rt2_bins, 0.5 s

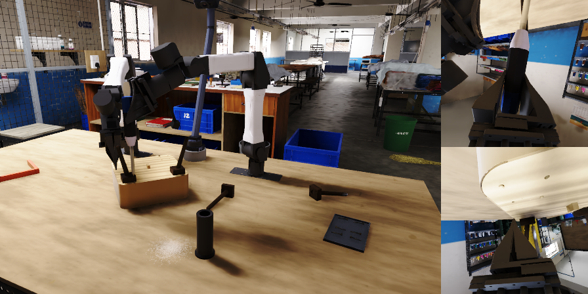R 421 -65 858, 51 54 -67, -72 69 0, 0. L 455 31 1029, 67 -61 -43, 69 72 5, 34. Camera 1135 604 1220, -88 -37 -30, -39 92 2

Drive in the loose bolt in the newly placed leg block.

0 128 128 128 128 128 128 255 128 128 126 128 128 128 174
